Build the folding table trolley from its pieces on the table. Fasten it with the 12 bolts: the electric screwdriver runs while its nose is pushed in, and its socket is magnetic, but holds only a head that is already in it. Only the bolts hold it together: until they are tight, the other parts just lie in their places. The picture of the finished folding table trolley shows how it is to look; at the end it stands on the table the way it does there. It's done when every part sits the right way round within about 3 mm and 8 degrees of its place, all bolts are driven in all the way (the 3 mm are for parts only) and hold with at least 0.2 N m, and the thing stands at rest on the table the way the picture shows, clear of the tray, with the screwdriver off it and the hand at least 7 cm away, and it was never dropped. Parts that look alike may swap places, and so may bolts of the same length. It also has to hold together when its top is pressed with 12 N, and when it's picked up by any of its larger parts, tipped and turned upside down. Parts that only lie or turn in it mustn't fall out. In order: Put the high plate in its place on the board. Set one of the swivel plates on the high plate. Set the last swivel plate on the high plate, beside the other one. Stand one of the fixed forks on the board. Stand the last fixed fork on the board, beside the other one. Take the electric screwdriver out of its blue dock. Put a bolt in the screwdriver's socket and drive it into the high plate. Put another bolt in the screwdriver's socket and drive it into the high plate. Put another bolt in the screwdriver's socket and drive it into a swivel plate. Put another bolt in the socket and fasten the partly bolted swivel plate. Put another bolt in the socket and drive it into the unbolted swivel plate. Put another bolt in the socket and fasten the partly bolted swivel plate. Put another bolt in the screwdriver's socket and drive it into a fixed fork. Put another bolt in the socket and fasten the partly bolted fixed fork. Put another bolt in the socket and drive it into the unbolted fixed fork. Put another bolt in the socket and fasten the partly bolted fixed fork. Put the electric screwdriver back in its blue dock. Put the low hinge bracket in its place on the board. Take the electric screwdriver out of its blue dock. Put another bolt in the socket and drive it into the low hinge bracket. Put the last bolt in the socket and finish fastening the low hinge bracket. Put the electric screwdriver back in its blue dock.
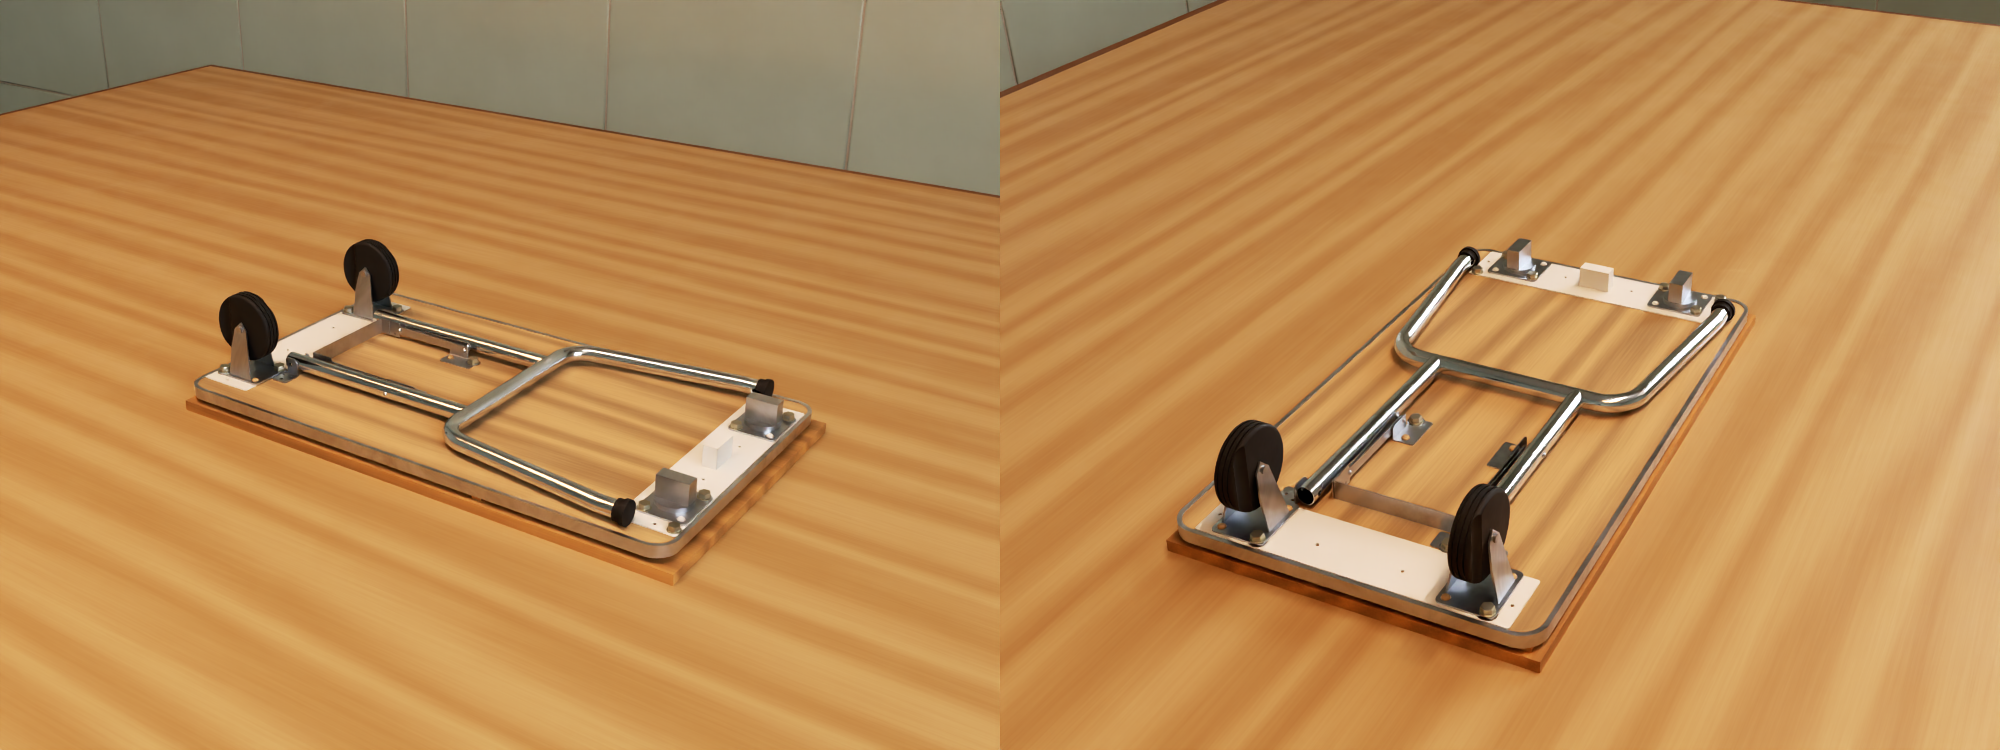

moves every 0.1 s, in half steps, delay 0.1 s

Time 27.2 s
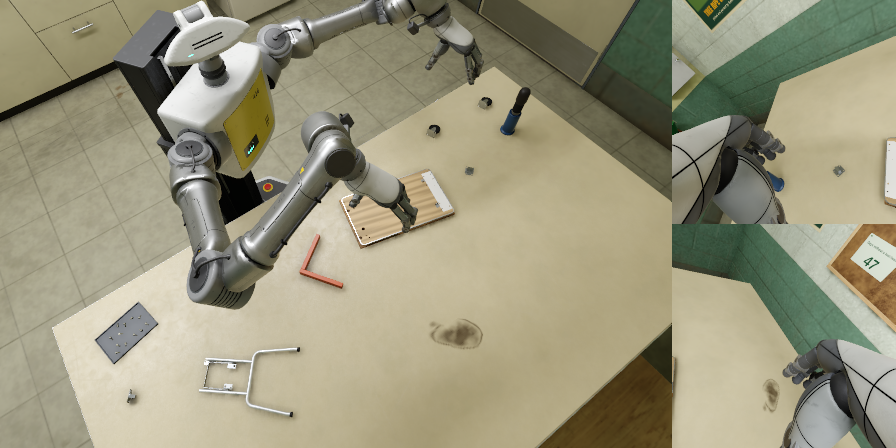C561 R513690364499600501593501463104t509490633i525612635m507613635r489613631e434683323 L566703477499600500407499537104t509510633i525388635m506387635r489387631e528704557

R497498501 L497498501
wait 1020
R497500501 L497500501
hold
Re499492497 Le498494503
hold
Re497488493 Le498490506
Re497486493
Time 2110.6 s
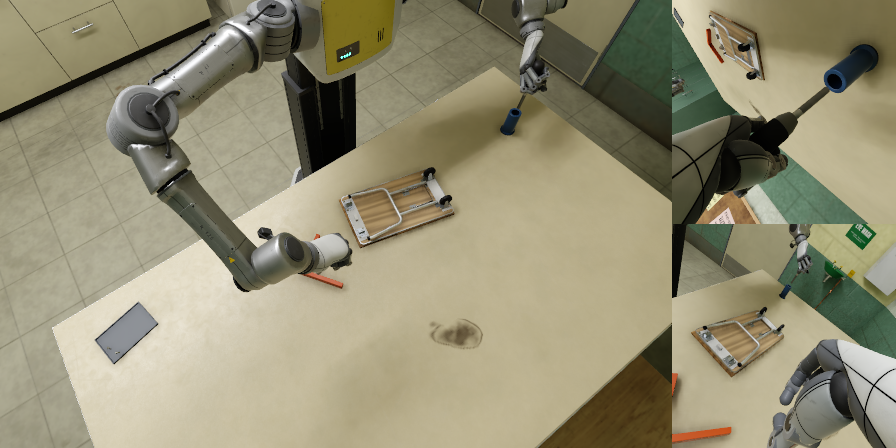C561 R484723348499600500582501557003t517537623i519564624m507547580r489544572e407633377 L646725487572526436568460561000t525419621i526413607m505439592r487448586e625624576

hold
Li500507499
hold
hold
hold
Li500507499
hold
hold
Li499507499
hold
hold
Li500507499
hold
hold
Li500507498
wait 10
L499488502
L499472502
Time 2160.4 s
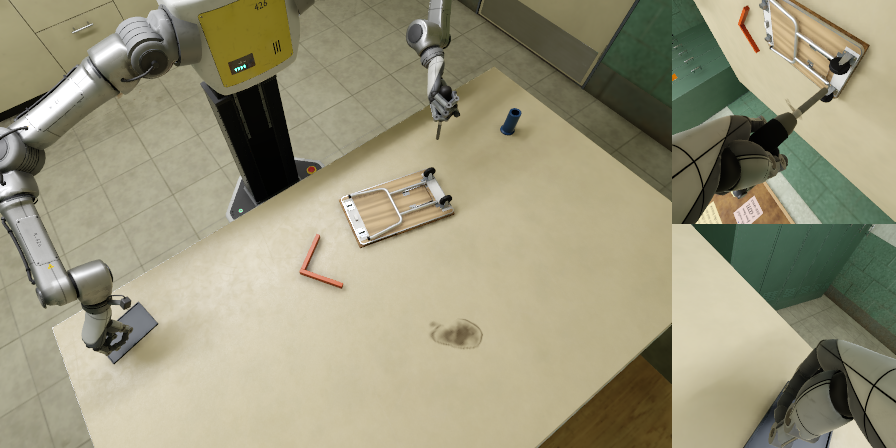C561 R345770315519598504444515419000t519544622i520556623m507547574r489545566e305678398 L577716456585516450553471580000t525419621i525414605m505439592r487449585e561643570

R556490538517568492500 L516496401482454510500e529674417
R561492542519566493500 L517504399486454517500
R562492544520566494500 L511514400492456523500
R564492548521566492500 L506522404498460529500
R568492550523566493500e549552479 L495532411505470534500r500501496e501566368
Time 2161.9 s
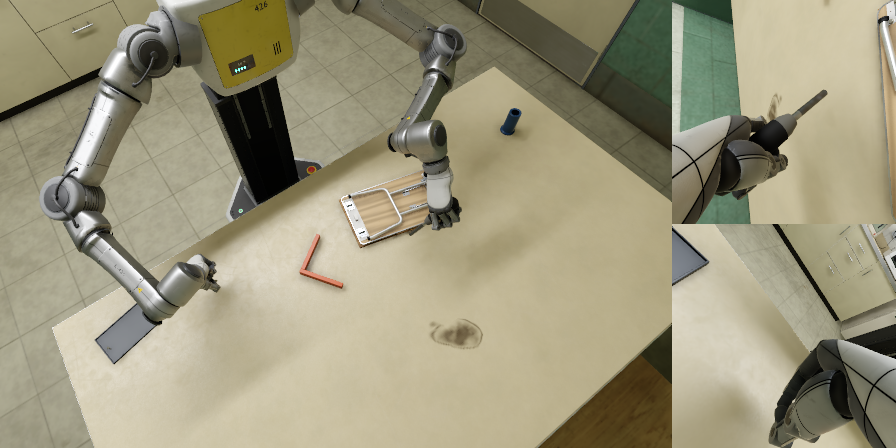C561 R403767354534594501446519582000t519545622i519557624m507547574r489545566e335698380 L564745391560580503527476593000t525419621i525414605m505440592r487450584e563701499

R588498556520552506500t500503499 L438534448503524535500
R588498556517550506500t500503499i500497498 L436530452502526534500
R590498555516550508500 L430530453502528534500
R591496558513548509500 L425526457500530533500
R590496560512546510500 L425524462497530534500
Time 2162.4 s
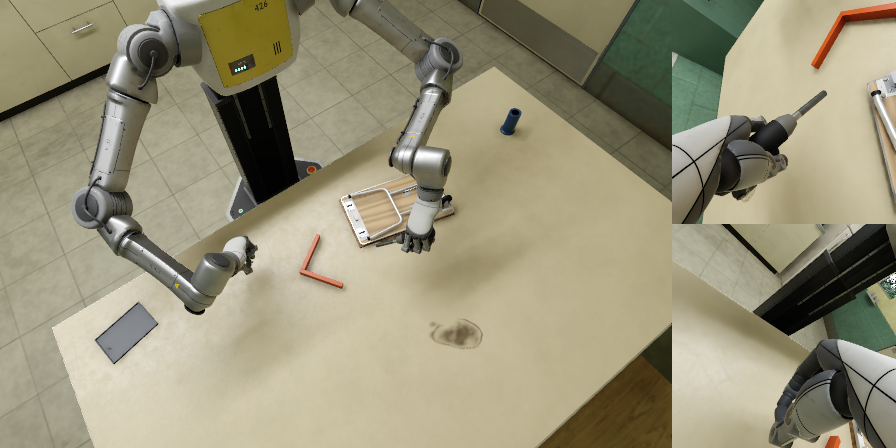C561 R426767369527596501490502599000t519545622i519557624m507547574r489545566e345709382 L545756376534594496554484582000t525419621i525414605m505440592r487451584e558701486

R592494556511546509500 L426520464497532534500
R594494550508546510500 L423518468496532533500
R590492548507544512500e556534509 L422514474494532532500
R587488546504542512500 L424512482495530530500
R580486542502540511500t500502499 L430508491496526526500
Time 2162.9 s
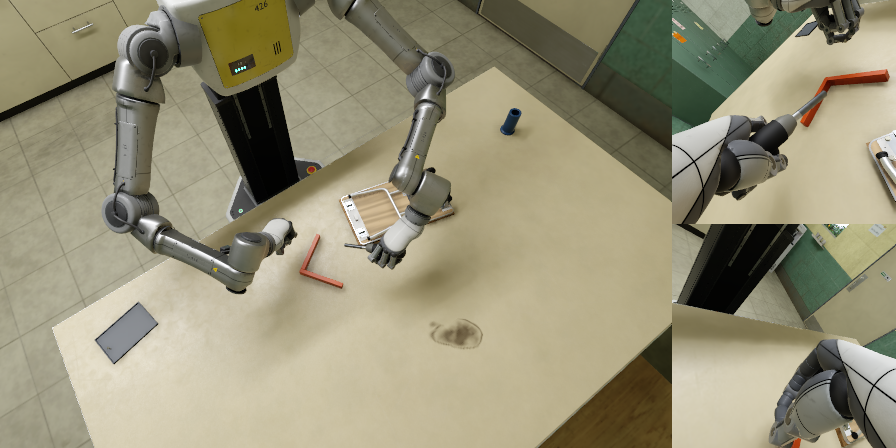C561 R452766383513599499535496593000t519545622i519556624m507547574r489545566e361720384 L520763366500599488580507560000t525419621i525414605m505440592r487451584e550703472

R573486535501536510500 L436506497495522523500
R562484525499530509500 L446508506495516516500
R551480516498524506500 L457510515
R539478506499514502500 L467506519501502503500
R527478498500506500500i501496498 L473502516
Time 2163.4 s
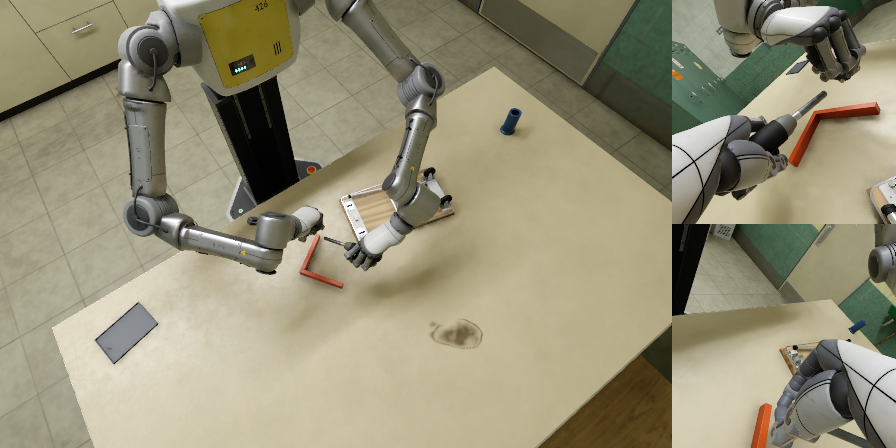C561 R467762388505600496557501582000t519545622i519556624m507547574r489545566e370721384 L507765367488598486585518550000t525419621i525414605m505440592r487451584e546707471

R517484496 L484500511
L494500506
Rt500503499
Rt500503499 L498496503
Rt500503499
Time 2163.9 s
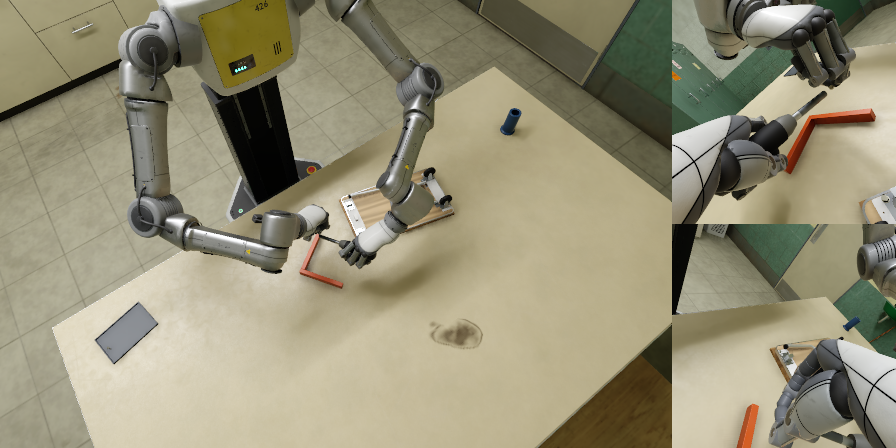C561 R470760387505600496558500581000t519545622i520556624m507547574r489545566e373720382 L504766369487598486585518550000t525419621i525414605m505440592r487451584e545709472

Rt500503499
Rt500503499
Rt500503499
Rt500502499
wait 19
Rt500502500
hold
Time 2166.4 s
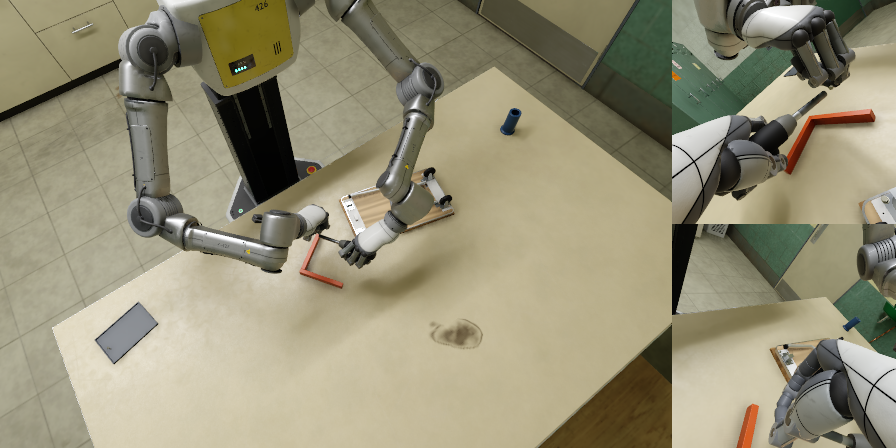C561 R470760387505600496558500581000t519544622i520556624m507547574r489545566e373720382 L504766369487598486585518550000t525419621i525414605m505440592r487451584e545709472

hold
hold
Rt500503499
hold
hold
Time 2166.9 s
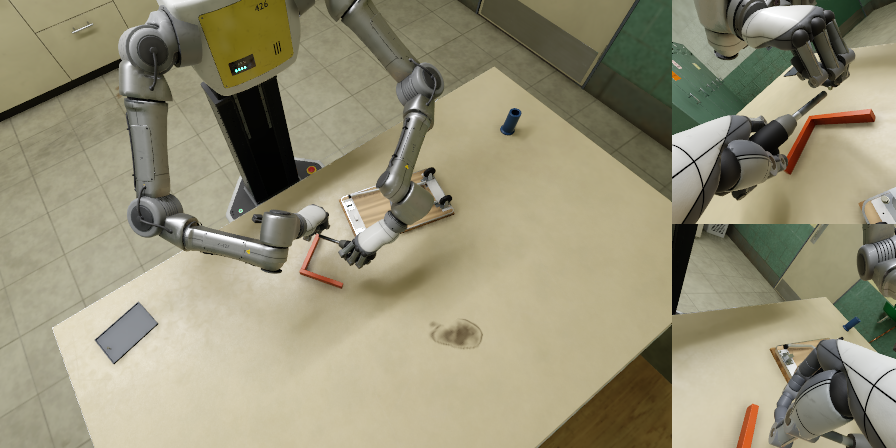C561 R470760387505600496558500581000t519544623i520555624m507547574r489545566e373720382 L504766369487598486585518550000t525419621i525414605m505440592r487451584e545709472

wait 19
R500498500
R501498498498500499500
R503498495
R504498493499500497500
R503498495499500497500
